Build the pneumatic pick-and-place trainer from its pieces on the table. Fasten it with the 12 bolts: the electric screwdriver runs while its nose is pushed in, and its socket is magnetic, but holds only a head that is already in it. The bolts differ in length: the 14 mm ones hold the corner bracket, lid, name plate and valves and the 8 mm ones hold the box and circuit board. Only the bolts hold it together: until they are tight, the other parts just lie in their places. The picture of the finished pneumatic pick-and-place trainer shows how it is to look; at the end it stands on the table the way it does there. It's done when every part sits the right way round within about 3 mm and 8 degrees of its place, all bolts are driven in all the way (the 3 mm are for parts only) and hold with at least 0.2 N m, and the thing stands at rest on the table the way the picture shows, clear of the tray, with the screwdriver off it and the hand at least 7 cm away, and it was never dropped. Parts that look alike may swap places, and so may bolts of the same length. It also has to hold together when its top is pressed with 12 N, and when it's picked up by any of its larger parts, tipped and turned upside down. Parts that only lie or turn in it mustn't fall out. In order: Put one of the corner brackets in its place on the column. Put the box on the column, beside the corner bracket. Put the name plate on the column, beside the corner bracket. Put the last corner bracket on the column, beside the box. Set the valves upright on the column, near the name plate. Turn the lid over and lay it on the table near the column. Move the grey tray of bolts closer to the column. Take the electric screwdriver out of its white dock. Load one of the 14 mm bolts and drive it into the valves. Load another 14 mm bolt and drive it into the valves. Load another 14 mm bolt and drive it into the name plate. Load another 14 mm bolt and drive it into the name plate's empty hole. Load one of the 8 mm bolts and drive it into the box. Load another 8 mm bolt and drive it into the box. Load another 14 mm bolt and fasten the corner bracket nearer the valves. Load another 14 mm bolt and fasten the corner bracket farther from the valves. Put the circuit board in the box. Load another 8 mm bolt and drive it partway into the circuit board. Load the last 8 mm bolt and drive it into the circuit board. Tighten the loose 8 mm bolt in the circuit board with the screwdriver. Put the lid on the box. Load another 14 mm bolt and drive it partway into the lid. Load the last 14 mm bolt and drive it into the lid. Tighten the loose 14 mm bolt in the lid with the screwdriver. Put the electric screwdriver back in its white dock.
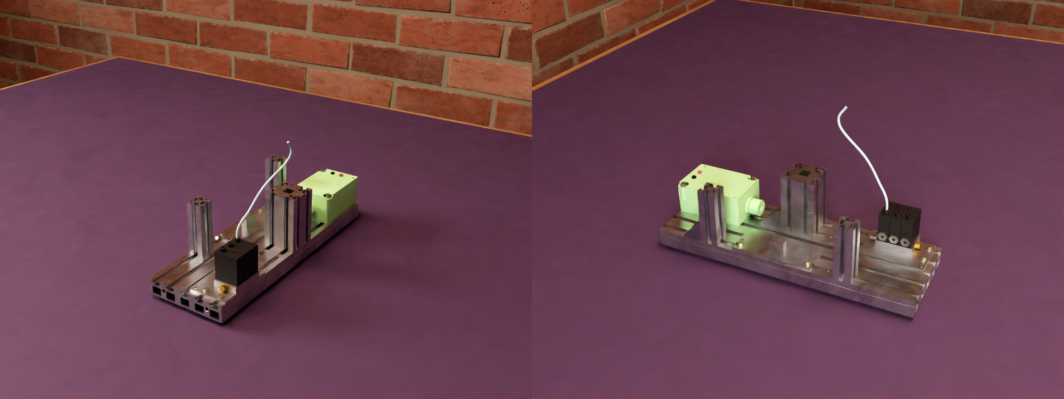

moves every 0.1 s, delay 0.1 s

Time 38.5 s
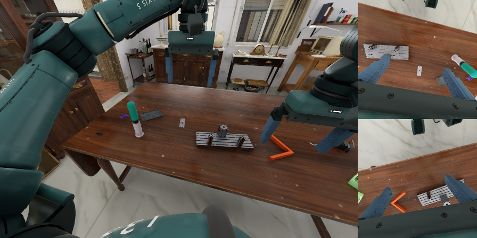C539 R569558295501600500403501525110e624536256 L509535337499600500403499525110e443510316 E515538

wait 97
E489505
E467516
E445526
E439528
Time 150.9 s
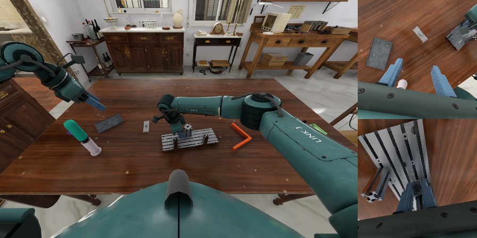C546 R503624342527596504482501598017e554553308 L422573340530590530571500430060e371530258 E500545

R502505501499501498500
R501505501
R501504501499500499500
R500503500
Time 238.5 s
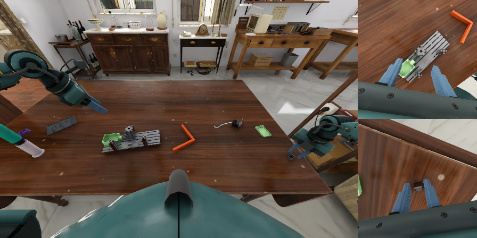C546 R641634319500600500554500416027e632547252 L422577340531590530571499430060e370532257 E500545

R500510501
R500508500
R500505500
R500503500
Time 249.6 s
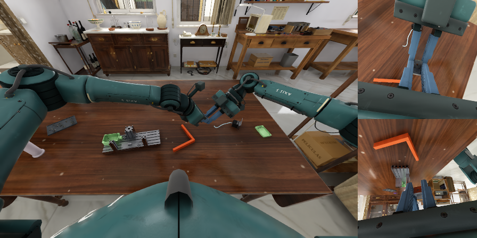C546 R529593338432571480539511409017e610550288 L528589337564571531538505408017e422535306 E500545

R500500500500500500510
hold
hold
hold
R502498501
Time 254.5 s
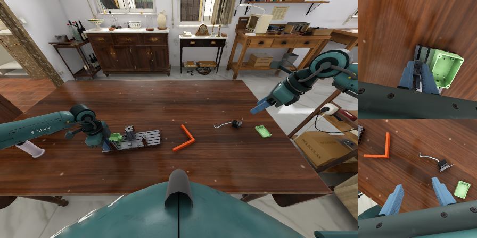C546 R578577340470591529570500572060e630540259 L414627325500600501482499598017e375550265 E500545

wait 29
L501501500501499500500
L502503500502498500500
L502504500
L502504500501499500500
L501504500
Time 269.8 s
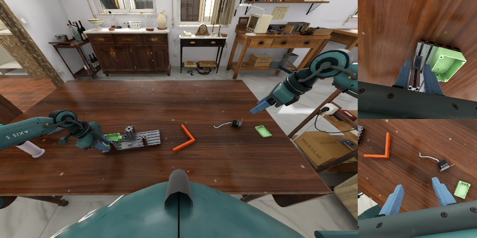C546 R578577340470591529570500572060e630540259 L414626325533594508480499598027e370549256 E500545

L498501500503500481500
L498502500503500481500
L498502500503501483500
L498502500503501485500
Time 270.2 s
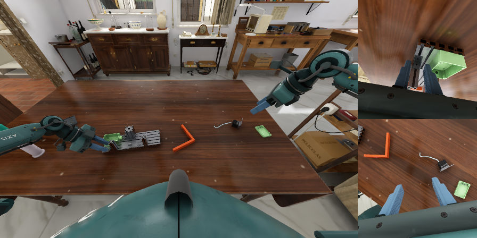C546 R578577340470591529570500572060e630540259 L413626325559580512480500598027e370551252 E500545

L499501500503500488500
L500501500502500492500
L500500500501500496500
hold
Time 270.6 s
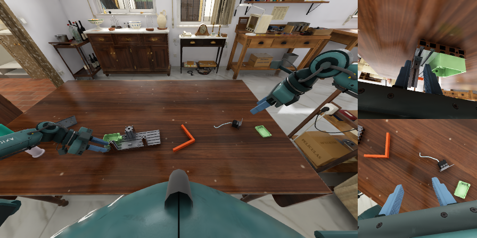C546 R578577340470591529570500572060e630540259 L413627325569571514481499598027e370553252 E500545

hold
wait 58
L501501500
L503503500
L505505500
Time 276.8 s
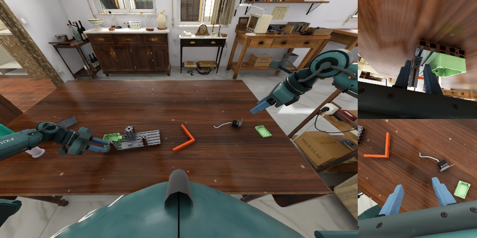C546 R578577340470591529570500572060e630540259 L413627325569571514480499598027e370553252 E500545

L507507501
L508508502
L505506502
L502503500
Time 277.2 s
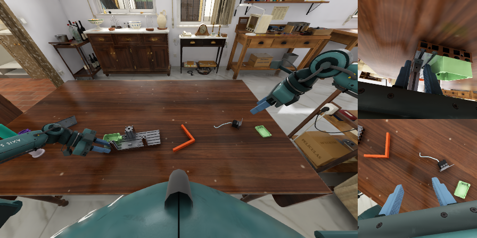C546 R578577340470591529570500572060e630540259 L416630326569571514481499598027e371555253 E500545

L501501500
hold
hold
L500500500500500501473
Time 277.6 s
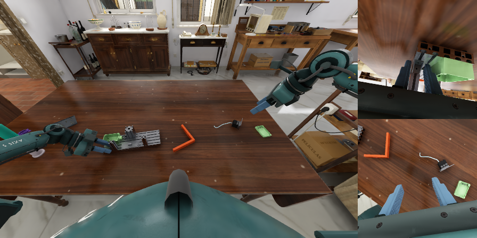C546 R578577340470591529570500572060e630540259 L416630326569571514480499598027e371555253 E500545

hold
hold
hold
hold
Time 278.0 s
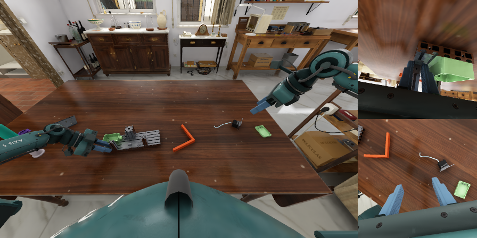C546 R578577340470591529570500572060e630540259 L416630326568572514481499598017e371554253 E500545

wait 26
L499500500
L499499500
L497497499
L494493499
L490490498
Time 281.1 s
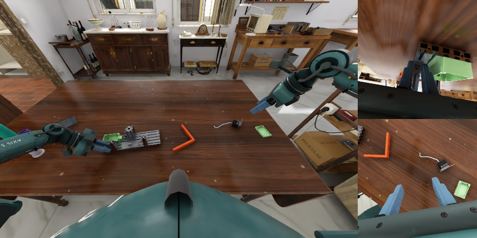C546 R578577340470591529570500572060e630540259 L415629325568572514480499598017e370554253 E500545

L487486498
L485484497500501500500
L484482497501502500500
L485483497504505500500
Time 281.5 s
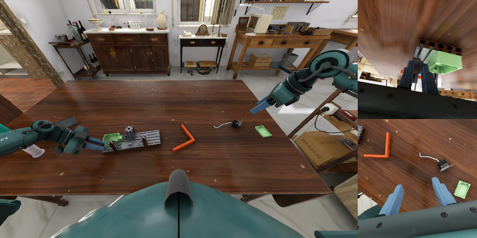C546 R578577340470591529570500572060e630540259 L409624324568572514481499598017e369551251 E500545

L486486498510510501500
L489489498516516503500
L491491498521522504500
L493493498525525505500
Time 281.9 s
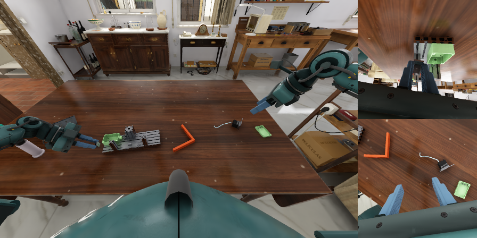C546 R578577340470591529570500572060e630540259 L404617323569571514504477597017e368548247 E500545

L495494499526527505500
L496495499527528505500
L496495500527528505500
L496497500527527505500
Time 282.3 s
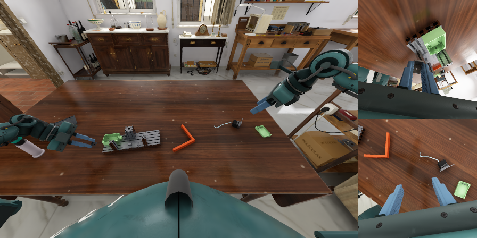C546 R578577340470591529570500572060e630540259 L402615323569571514541446573017e368548246 E500545

L497497500528527505500
L498498499528528505500
L500498500527528505500
L500500500527528505500
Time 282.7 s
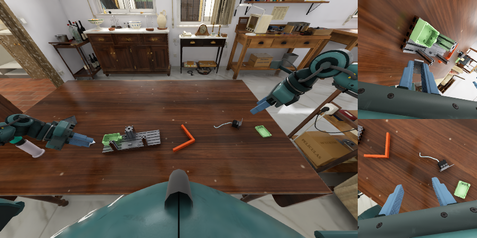C546 R578577340470591529570500572060e630540259 L401614323569571514566430525017e368548246 E500545

L501500500528528505500
L501500500527527505500
L502501500527527505500
L503503501527528505500e500499503
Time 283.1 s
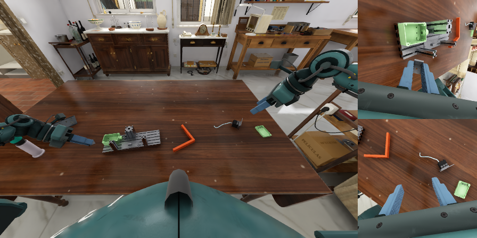C546 R578577340470591529570500572060e630540259 L401615323570570514570436470017e368549245 E500545

L504504501527528505500
L504503502527528505500
L505504500527528505500
L505505501527527505500
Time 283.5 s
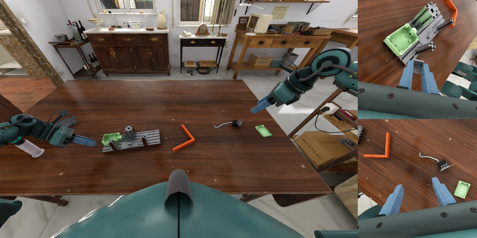C546 R578576340470591529570500572060e630540259 L403615323570570513552462424017e368548247 E500545

L506506501527526505500
L508507502523523504500
L509508502517518503500
L510510502512512503500
